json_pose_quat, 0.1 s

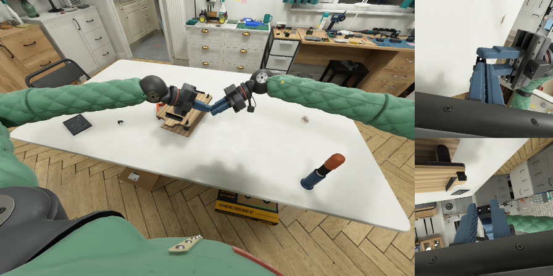R 612 114 191, -36 78 -50, -91 -42 0, 20. L 599 137 207, 37 -79 -50, 21 -45 87, 1. Camera 137 21 584, 63 16 -76, 24 -97 0
{"right": {"position": [0.612, 0.114, 0.191], "rotation": [0.266, -0.731, 0.467, 0.420], "gripper": 0.020}, "left": {"position": [0.599, 0.137, 0.207], "rotation": [0.489, 0.845, 0.189, 0.107], "gripper": 0.001}}

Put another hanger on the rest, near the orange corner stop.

{"right": {"position": [0.612, 0.114, 0.192], "rotation": [0.268, -0.729, 0.466, 0.423], "gripper": 0.036}, "left": {"rotation": [0.489, 0.845, 0.188, 0.107], "gripper": 0.000}}
